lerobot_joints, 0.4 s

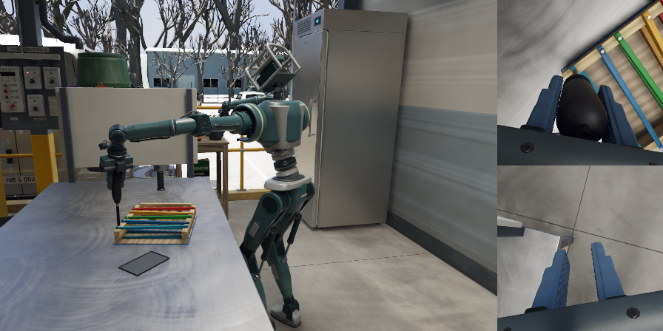R joints 109 33 -117 73 -88 66 53, 638 -247 1042, 36 -10 -93, -22 -97 1, 24. L joints 56 98 -70 43 -64 78 -67, 239 786 995, 24 -4 -97, -17 -99 -1, 36. Torso joints 428. Base. Camera -985 1532 1387, 60 -77 -22, -79 -61 1
{"right_j1.pos": 109.1, "right_j2.pos": 32.6, "right_j3.pos": -117.1, "right_j4.pos": 73.3, "right_j5.pos": -88.0, "right_j6.pos": 66.0, "right_j7.pos": 53.4, "right_grip.pos": 22, "left_j1.pos": 56.3, "left_j2.pos": 98.2, "left_j3.pos": -70.2, "left_j4.pos": 43.3, "left_j5.pos": -63.7, "left_j6.pos": 78.0, "left_j7.pos": -66.8, "left_grip.pos": 32, "t1.pos": 427.5, "forward.pos": 0.0, "left.pos": 0.0, "turn_left.pos": 0.0}

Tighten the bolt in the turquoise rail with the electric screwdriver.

{"right_j1.pos": 109.1, "right_j2.pos": 32.6, "right_j3.pos": -117.1, "right_j4.pos": 73.3, "right_j5.pos": -87.9, "right_j6.pos": 66.0, "right_j7.pos": 53.3, "right_grip.pos": 22, "left_j1.pos": 56.3, "left_j2.pos": 98.0, "left_j3.pos": -70.0, "left_j4.pos": 43.1, "left_j5.pos": -64.1, "left_j6.pos": 78.3, "left_j7.pos": -66.7, "left_grip.pos": 1, "t1.pos": 427.4, "forward.pos": 0.0, "left.pos": 0.0, "turn_left.pos": 0.0}
